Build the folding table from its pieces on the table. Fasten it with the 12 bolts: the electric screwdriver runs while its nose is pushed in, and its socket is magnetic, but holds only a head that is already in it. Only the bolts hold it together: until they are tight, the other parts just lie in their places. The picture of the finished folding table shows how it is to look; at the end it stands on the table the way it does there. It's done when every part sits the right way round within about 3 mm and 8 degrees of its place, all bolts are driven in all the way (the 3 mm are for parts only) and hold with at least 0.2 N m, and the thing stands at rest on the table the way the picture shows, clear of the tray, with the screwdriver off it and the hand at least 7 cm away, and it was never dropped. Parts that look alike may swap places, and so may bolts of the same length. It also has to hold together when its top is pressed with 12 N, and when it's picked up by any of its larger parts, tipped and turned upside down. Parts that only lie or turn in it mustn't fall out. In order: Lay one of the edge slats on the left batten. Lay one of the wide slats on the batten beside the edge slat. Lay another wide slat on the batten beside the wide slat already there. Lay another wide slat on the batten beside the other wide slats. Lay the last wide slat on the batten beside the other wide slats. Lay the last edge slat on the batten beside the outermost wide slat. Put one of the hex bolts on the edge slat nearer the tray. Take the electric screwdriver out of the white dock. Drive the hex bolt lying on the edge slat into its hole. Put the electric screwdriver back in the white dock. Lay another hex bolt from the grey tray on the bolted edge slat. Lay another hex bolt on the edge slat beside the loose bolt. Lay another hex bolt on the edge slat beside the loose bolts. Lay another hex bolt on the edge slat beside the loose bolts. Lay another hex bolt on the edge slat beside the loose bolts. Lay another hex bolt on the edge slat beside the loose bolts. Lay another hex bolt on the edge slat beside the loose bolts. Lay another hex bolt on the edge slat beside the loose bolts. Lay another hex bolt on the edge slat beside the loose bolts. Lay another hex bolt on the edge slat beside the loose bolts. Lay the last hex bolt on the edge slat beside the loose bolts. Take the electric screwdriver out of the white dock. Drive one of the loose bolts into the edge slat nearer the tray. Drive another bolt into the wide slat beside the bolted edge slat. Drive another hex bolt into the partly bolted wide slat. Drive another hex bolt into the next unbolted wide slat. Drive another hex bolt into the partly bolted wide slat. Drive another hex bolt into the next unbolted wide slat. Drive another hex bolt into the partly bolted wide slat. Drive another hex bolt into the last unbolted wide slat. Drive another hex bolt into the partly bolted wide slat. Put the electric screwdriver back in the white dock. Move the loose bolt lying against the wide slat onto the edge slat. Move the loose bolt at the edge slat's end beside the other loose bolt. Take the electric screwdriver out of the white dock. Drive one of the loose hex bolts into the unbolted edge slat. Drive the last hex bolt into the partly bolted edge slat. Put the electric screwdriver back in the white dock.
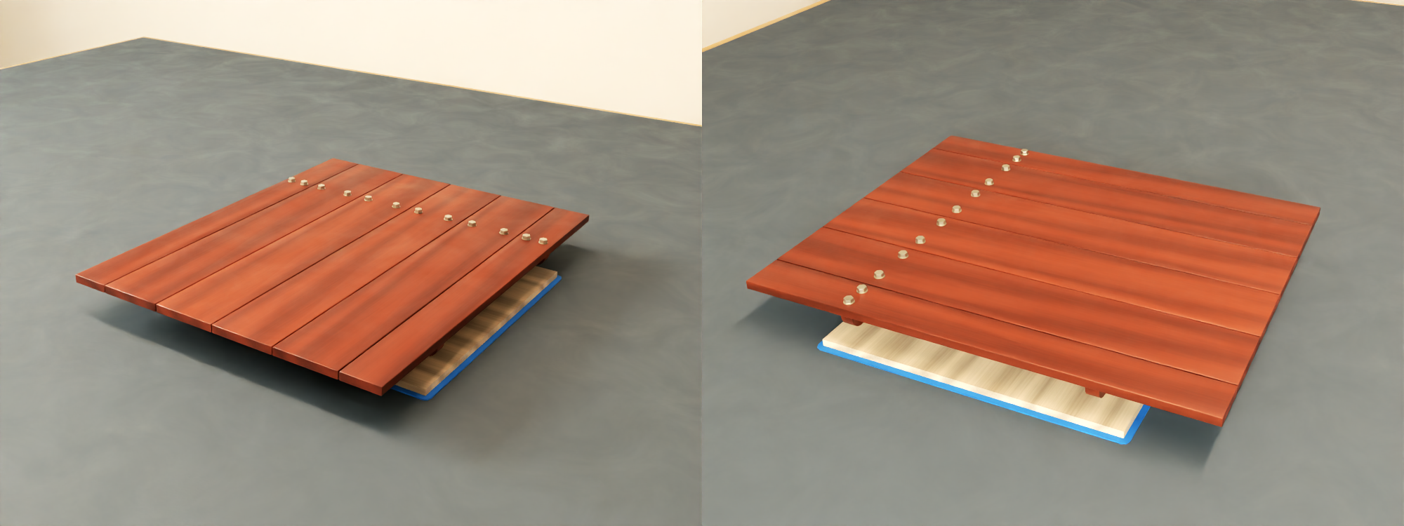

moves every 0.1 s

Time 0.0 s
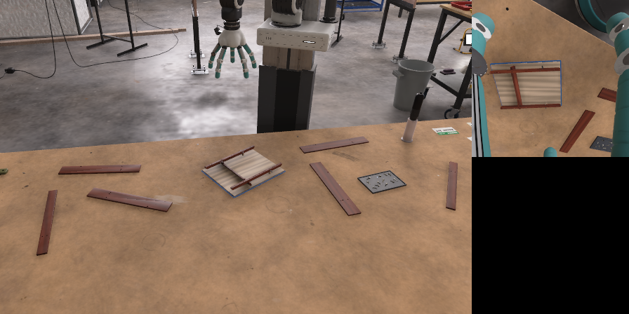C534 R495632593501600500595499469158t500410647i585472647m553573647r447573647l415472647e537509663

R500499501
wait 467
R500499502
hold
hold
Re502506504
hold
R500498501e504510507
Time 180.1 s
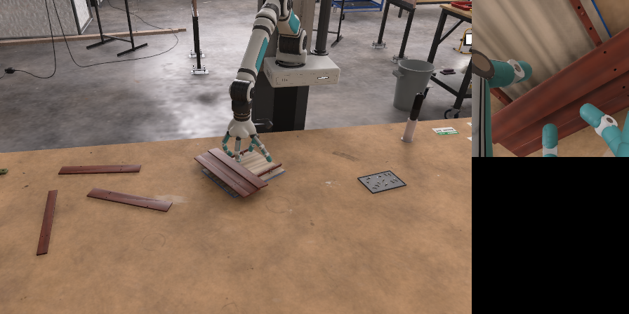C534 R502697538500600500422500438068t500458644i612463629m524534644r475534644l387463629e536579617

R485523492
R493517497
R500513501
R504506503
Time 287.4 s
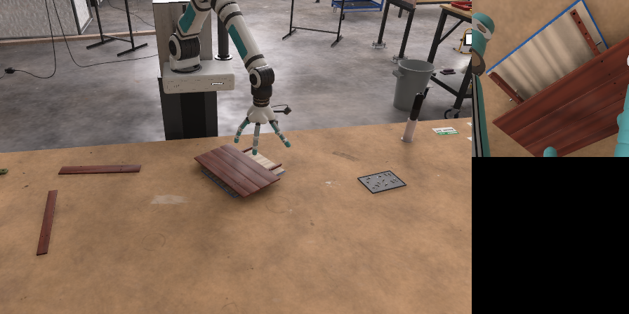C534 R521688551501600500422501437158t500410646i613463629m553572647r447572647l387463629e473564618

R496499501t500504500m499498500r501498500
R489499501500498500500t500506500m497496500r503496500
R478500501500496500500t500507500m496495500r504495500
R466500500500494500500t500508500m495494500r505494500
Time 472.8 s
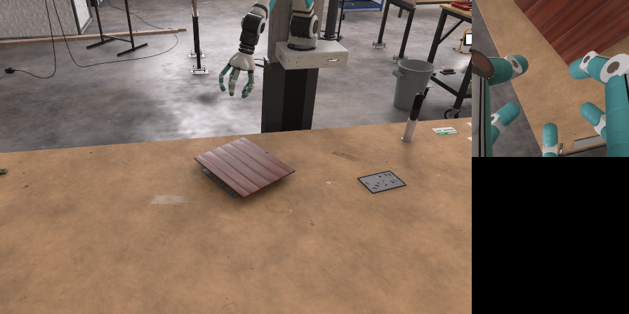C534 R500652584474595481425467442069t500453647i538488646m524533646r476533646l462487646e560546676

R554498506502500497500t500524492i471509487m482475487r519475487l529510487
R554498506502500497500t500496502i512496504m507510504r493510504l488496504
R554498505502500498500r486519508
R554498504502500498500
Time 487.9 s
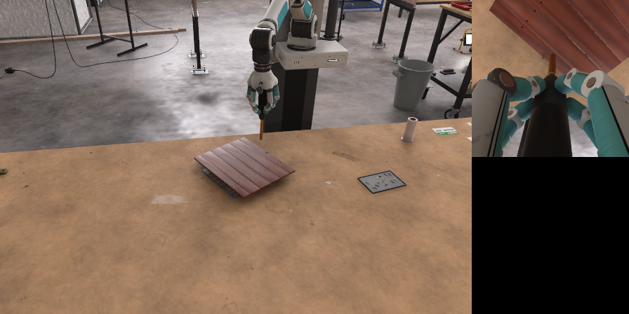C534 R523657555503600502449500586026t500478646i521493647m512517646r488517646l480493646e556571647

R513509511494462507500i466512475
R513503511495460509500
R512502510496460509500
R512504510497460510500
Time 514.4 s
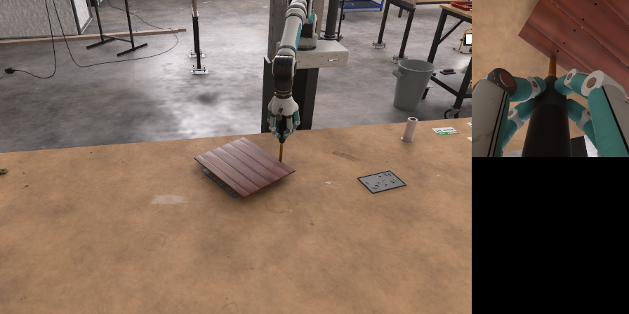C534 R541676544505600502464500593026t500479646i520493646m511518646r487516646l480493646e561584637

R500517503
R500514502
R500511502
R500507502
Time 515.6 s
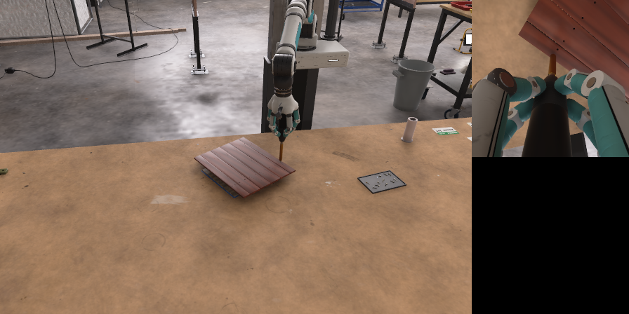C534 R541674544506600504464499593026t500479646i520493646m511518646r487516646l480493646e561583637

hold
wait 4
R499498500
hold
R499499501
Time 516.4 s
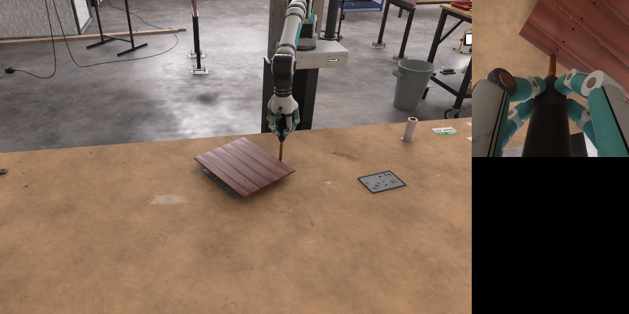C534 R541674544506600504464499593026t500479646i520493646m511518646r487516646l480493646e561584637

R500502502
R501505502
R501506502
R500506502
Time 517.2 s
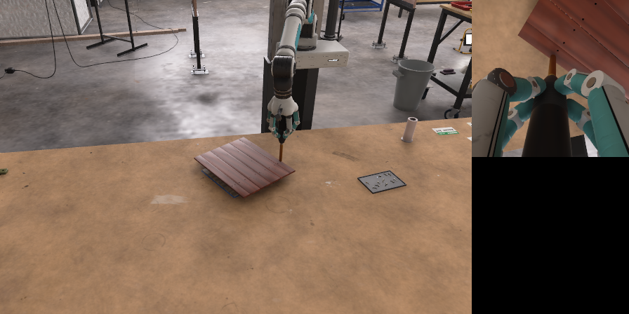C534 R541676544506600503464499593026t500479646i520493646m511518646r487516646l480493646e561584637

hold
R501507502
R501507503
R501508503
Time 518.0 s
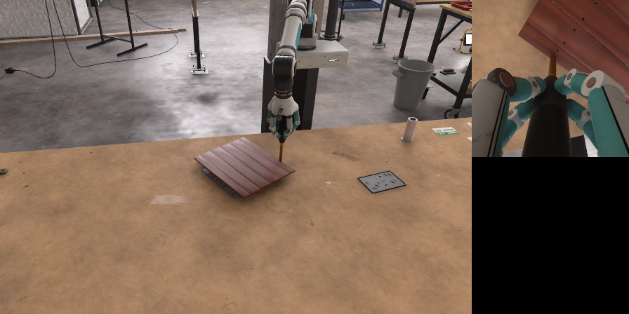C534 R541676544505600503464500593026t500479646i520493646m511518646r487516646l480493646e562584637

R502511504
R502512504
hold
R502513505
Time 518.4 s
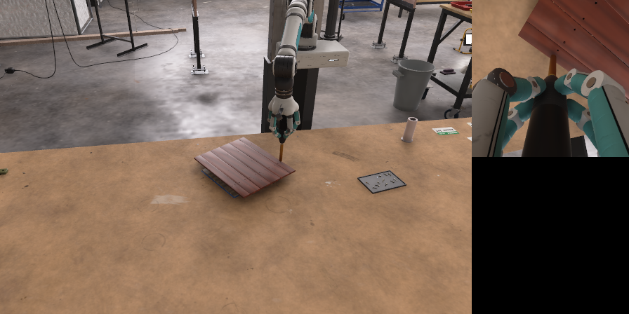C534 R542676544505600502464500593026t500479646i520493646m511518646r487516646l480493646e562583637

R501514504
hold
R500514503
R500515502
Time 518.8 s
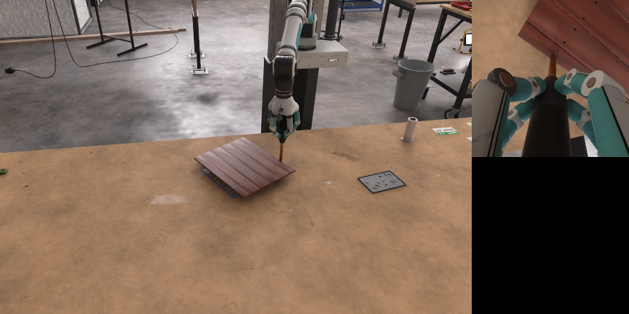C534 R541676544505600502464500593026t500479646i520493646m511518646r487516646l480493646e562583637

hold
R500515503
R500516503
R500516502
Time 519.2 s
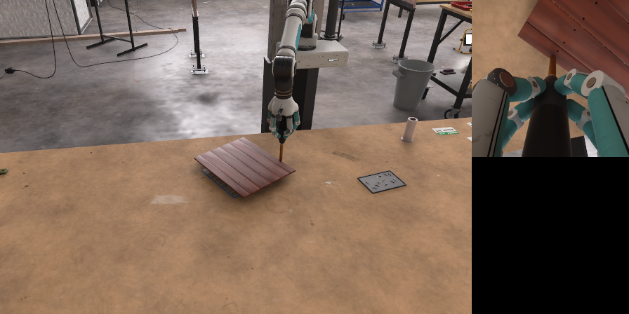C534 R541676544505600502464500593026t500479646i520493646m511518646r487516646l480493646e562584637

R500517502
hold
R500518503
hold
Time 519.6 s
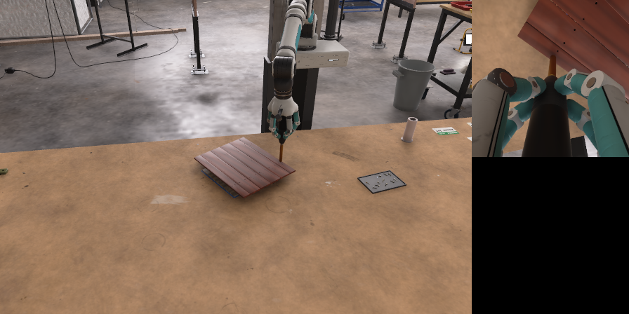C534 R541676544506600503464500593026t500479646i520493646m511518646r487516646l480493646e561584637

hold
hold
hold
hold
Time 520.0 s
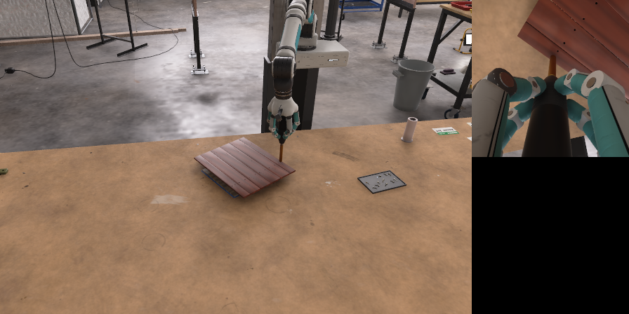C534 R541676544506600503464500593026t500479646i520493646m511518646r487516646l480493646e561585637

hold
hold
hold
hold
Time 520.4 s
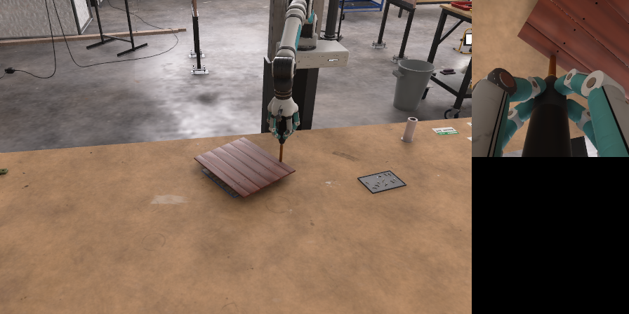C534 R541677544506600503464500593026t500479646i520493646m511518646r487516646l480493646e561585637

hold
hold
hold
hold
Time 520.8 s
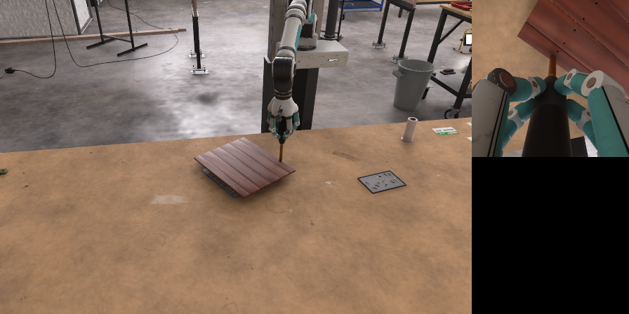C534 R541677544506600503464500593026t500479646i520493646m511518646r487516646l480493646e561585637

hold
hold
hold
hold
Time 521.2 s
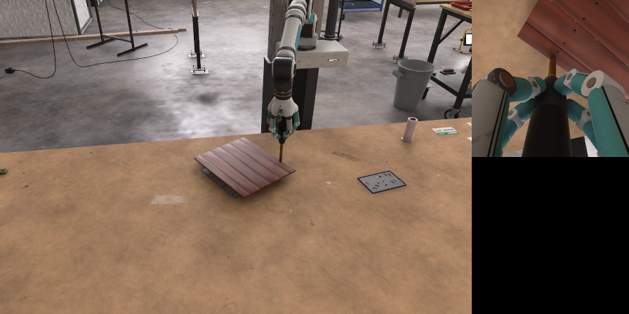C534 R541677544506600503464500593026t500479646i520493646m511518646r487516646l480493646e561585637

hold
hold
hold
hold
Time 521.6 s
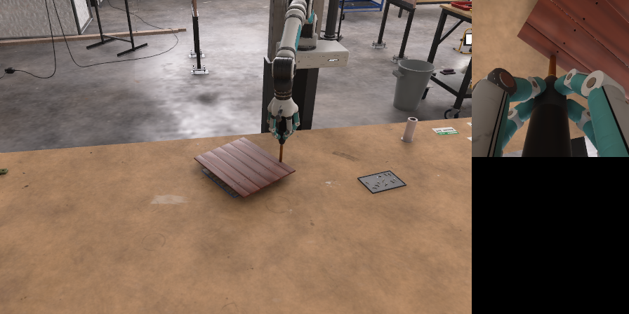C534 R541677544506600503464500593026t500479646i520493646m511518646r487516646l480493646e561585637

hold
hold
hold
R500515503
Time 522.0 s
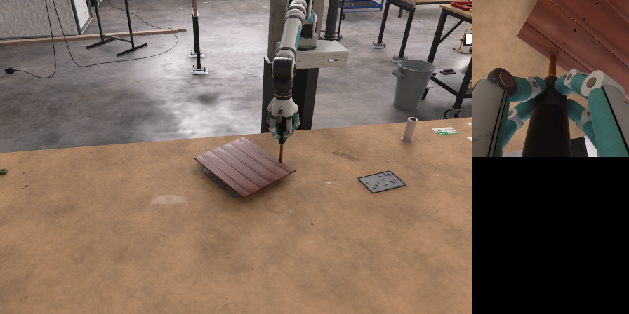C534 R541677544506600503464500593026t500479646i520493646m511518646r487516646l480493646e561585637

hold
hold
hold
Rl532509477
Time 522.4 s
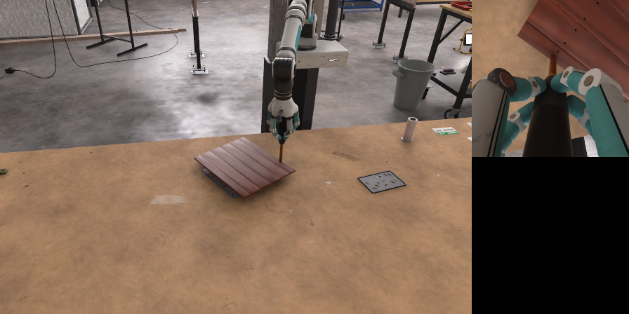C534 R541677544506600503463499593027t500479646i518488646m518514646r494520645l480501645e561585637

Rl532504478
Rr512470479l532500479
hold
Rl532502478
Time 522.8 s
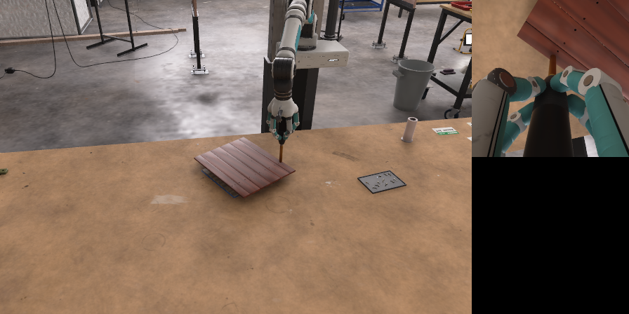C534 R541677544506600503464499593027t500479646i519488646m517514646r493520645l480499645e561585637

Rl532503478
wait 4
R500512502
R500508502
R500504502
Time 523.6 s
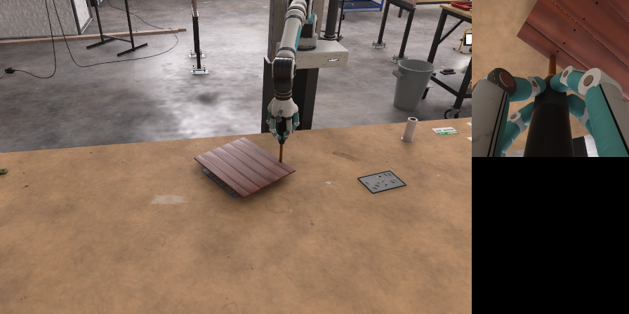C534 R541677544506600503464499593027t500479646i519488646m517514646r493520645l480499645e561585637

R500500503
R500496503
R500492503
R500488503
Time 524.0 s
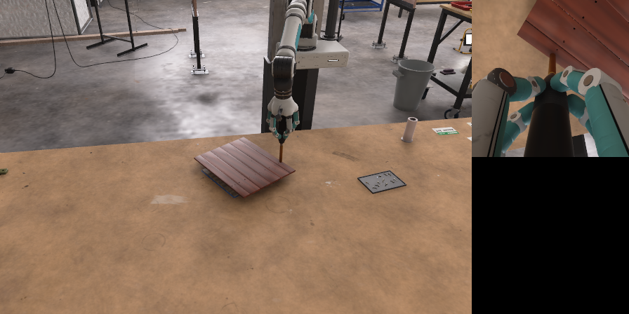C534 R541676544506600504464499593027t500478646i519488646m517514646r493520645l480499645e561583637

R500482502
R500478502r514471478
R500479501
R500485501
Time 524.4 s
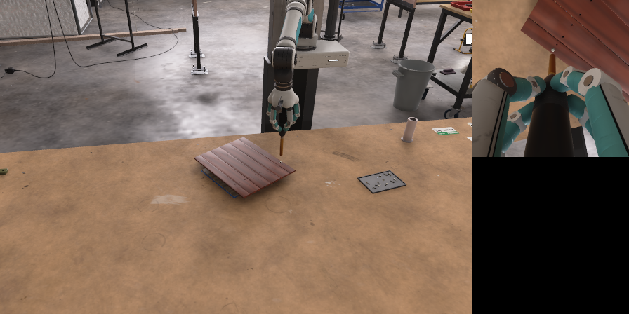C534 R541667545506600503464499593027t500479646i519489646m516515646r493519645l480499645e562581639

R501492501
hold
R500498501
Rr515471478l532504478
Rm477475477
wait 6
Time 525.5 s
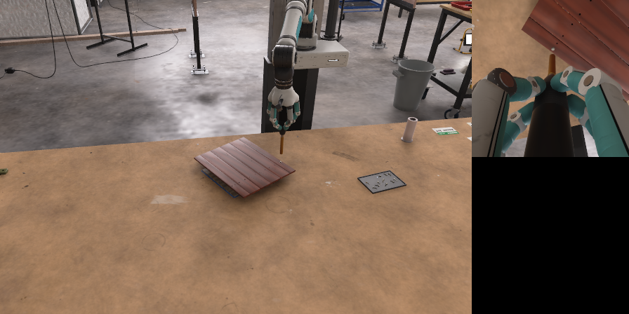C534 R541667545506600504464499593027t500479646i519489646m516515646r493520645l480499645e562580639

R501495501
R501487502i468515476
R502474502
R504461502
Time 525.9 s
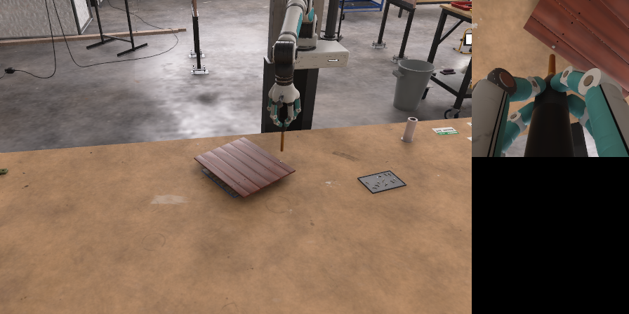C534 R541662545506600504464499593027t500478646i519489646m516515646r493520645l480499645e562578640

R513460505500497500500
R527468510500491500500r515472478
R540481515499487500500
R546491517499486500500
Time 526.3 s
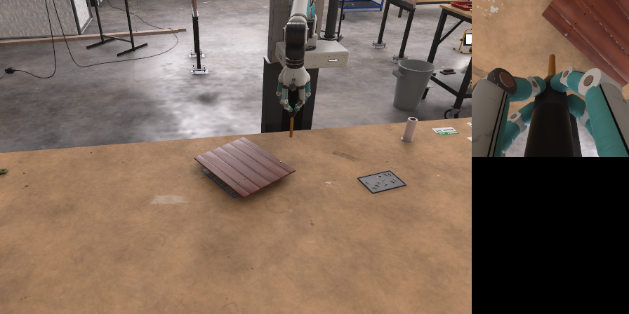C534 R552649548505600503454499589027t500479646i519488646m517515646r493520645l480499645e568569645

R548496518500485500500
R548499518500485500500
R548499519499485500500
R547498520499485500500i467514475l531505478
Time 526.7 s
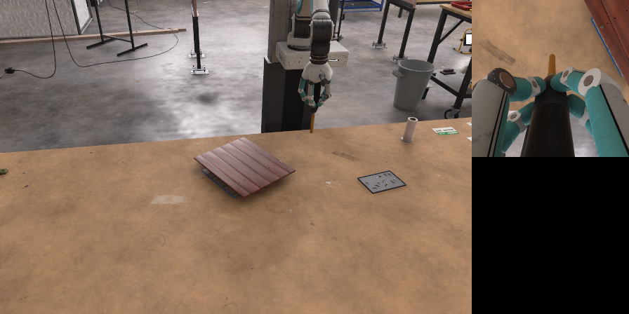C534 R572649556504600503436500577027t500479646i519489646m516515646r493520645l480499645e577560652

R546497521500485500500
R547497520500485500500
R547498520500485500500l532504478
R547499519499485499500
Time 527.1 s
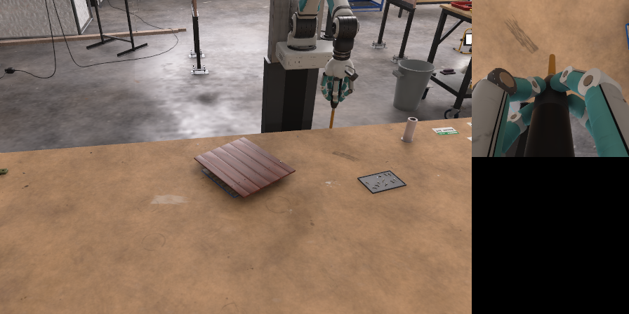C534 R593649564502600504420500560027t500479646i519488646m517514646r493520645l480500645e584554659

R546499518500485499500i468515475
R547499518500485500500
R548498518500485500500
R548497519500485500500
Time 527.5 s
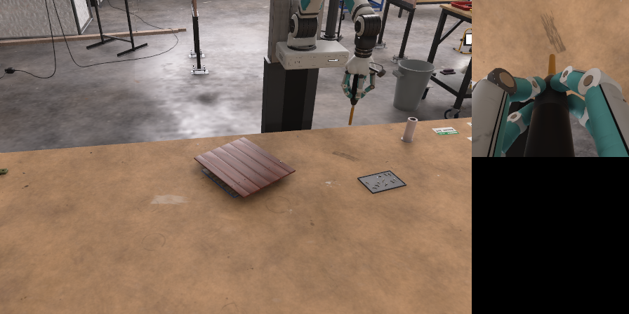C534 R613649572501600503409500541027t500479646i519488646m517514646r493520645l480500645e592552664

R548496520500485500500
R547496520500485499500
R546496520500485499500
R546496518500485500500l532503478
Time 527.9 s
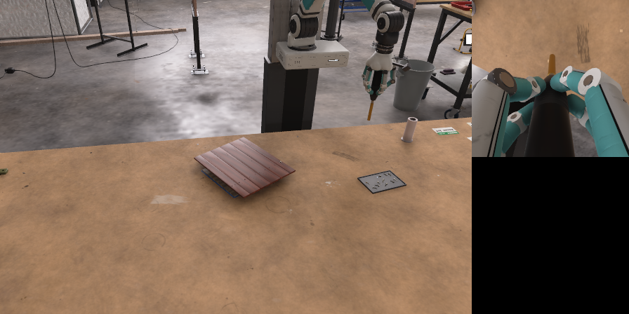C534 R634648580500600503402500520027t500479646i519488646m517514646r493520645l480500645e599550667

R547497516500485500500
R547498516500485499500
R546499517500485499500
R546499518500485500500
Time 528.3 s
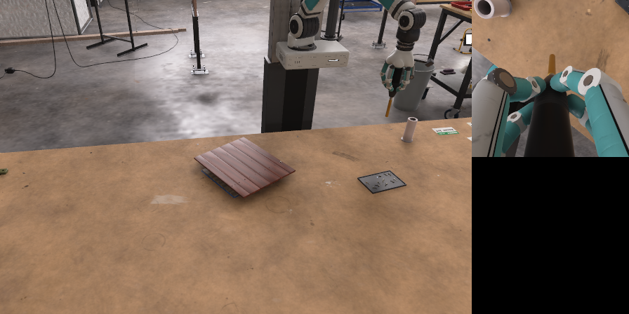C534 R654648587499600503400500497027t500479646i519488646m517514646r493520645l480500645e607552669

R547500519500485500500
R548499518500485500500
R546498518501485500500
R543498518501486499500
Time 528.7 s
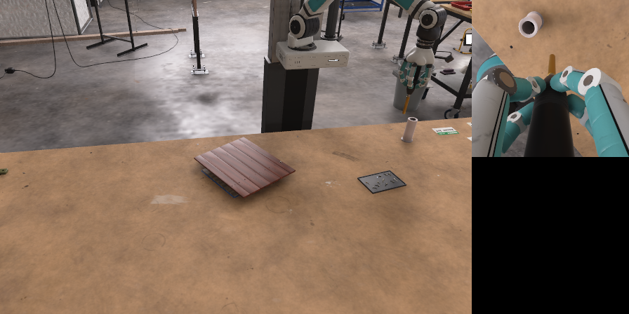C534 R675649595498600503403498475027t500479646i519488646m517514646r493520645l480500645e616556669

R536498517500488499500r514471478
R527498513500491499500
R517499508500494500500
hold
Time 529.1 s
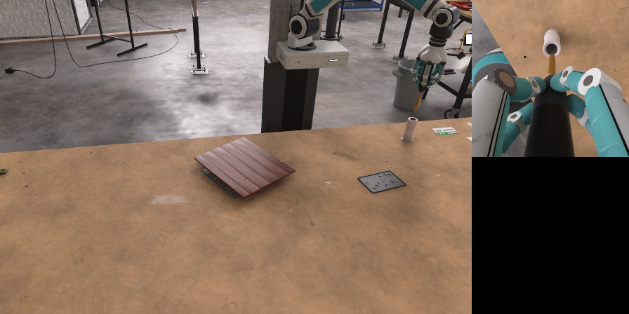C534 R688649600497600503408499461027t500479646i519488646m517514646r493520645l480500645e622559670

R500498501
R498498501500500499500
hold
hold
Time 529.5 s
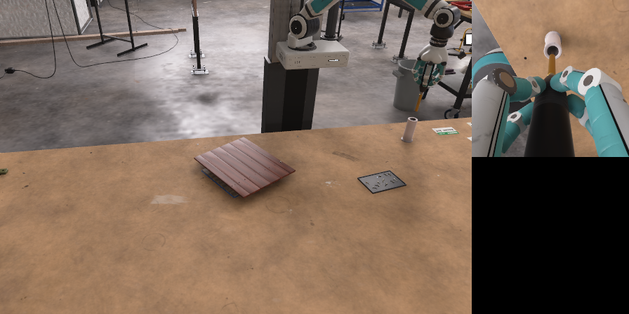C534 R688649600498600503408499461027t500479646i519488646m517514646r493520645l480500645e622559670

hold
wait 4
R498503501
R498510501
R497518501
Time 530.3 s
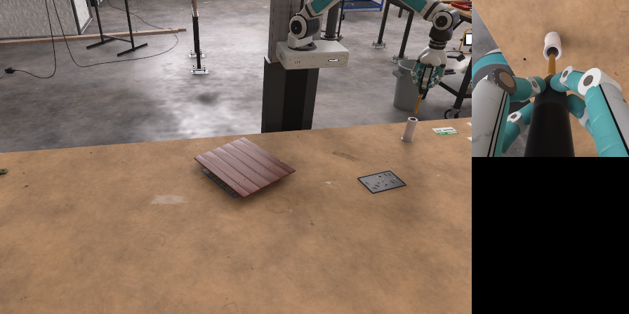C534 R688653600498600503408499461027t500479646i519488646m517514646r493520645l480500645e622559670

R497523501
R498526502
R499525503
R499525502l532502478
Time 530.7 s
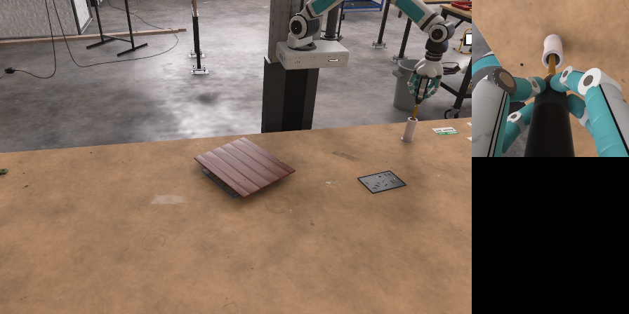C534 R687664601498600503408499461027t500479646i519488646m517514646r493520645l480500645e624562668

R499526501
R500526500
R500526500
R500522501
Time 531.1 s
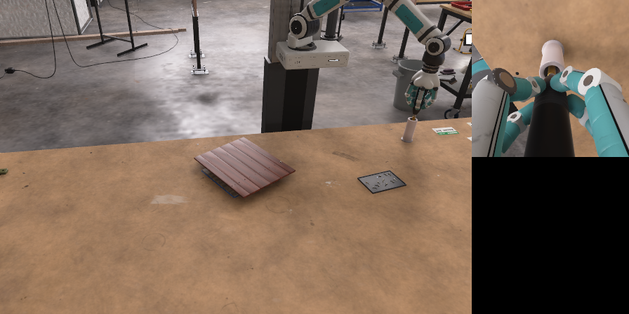C534 R688676600498600503408499461027t500479646i519488646m517514646r493520645l480500645e627566665

R498517502
R498509502
hold
hold
hold
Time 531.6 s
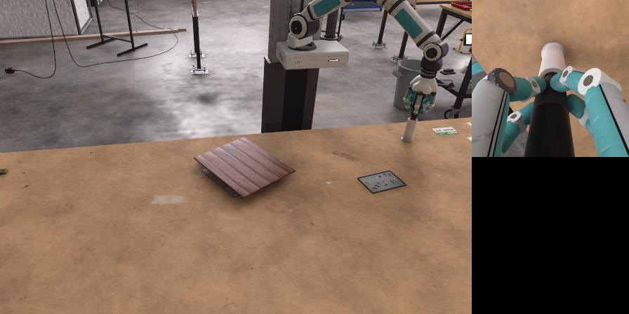C534 R688680601498600503408499461027t500479646i519488646m517514646r493520645l480500645e628568664

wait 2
R499500500
R499502500i468516475
R499503501
R499503501
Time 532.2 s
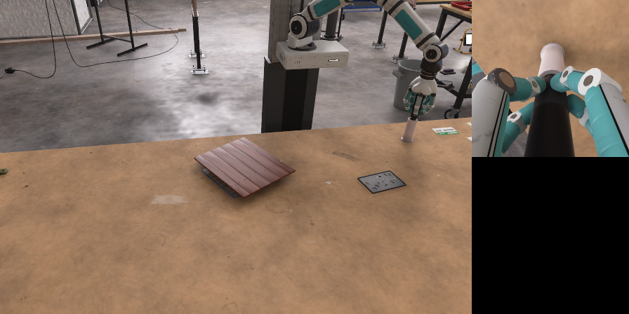C534 R688682600498600503408499461027t500479646i519488646m517514646r493520645l480500645e628568663

R499503501
R499503501
R499504501i468515475
hold
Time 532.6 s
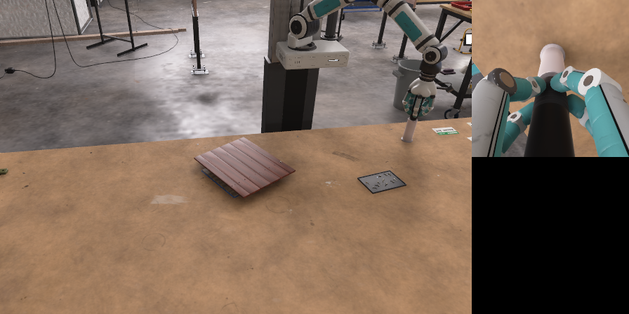C534 R687684600498600503408499461027t500479646i519489646m517514646r493520645l480500645e629569663

R499498501
hold
R500498501
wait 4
R500499501t500521488i472513480m480478481r513475482l528504482
Rt500509496i487506494m491490494r506488494l513501494
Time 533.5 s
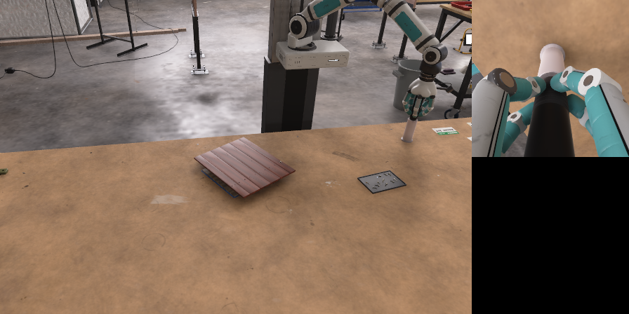C534 R687684600497600503408499461027t500479646i519488646m517514646r493520645l480500645e629569663

Rt500499500i500500501m500500501r500499500l500499500
Ri501500500m500501500r499500500l500499500
Rm500500499r500500499l500500499
Rt500500499i500500499m500500499r500500499l500499499
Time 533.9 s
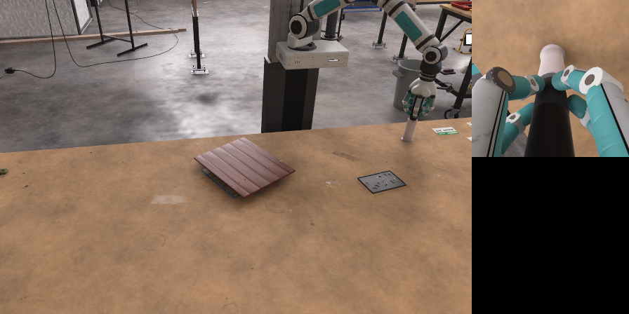C534 R688684600498600503408499461032t500477647i521488647m518517647r492522646l477500646e629569663

Rt500498499i502499499m501501499r499501499l499499499
Rt500494500i507499499m502505499r495503500l495495500
Rt500491501i510500500m503510500r491506501l490492501
Rt500489501i512500501m504511501r488507501l489491501
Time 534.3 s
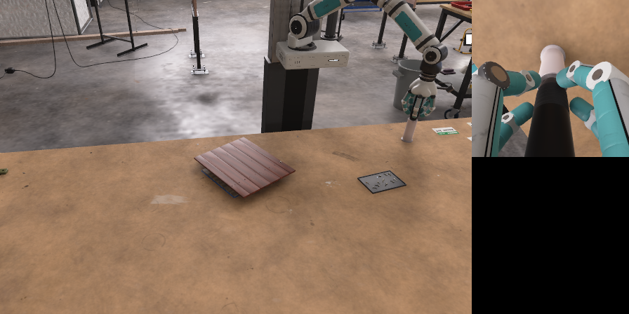C534 R688684601498600503408499461045t500469647i528488646m520523646r485526646l470494646e629569663

Rt500490500i511500501m504510501r490507501l490493501
Ri507500500
hold
Rl499499500
Rm500501500
hold
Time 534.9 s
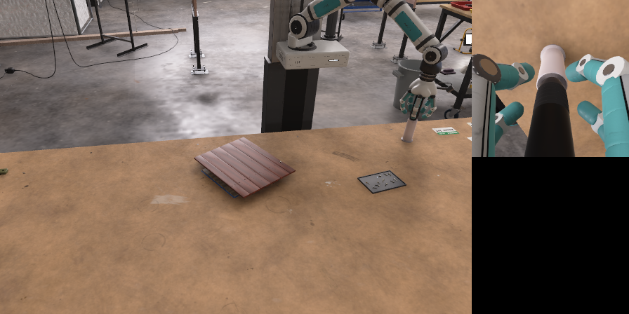C534 R688684600498600503408499461062t500461646i537488647m523531647r477532647l463488647e629569663

R499499501t500499500i501500500m500501500r499500500l499499500
R499497501t500498500i502500500m501502500r499501500l498499500
R499494501r499501500
R498490501
R498487500
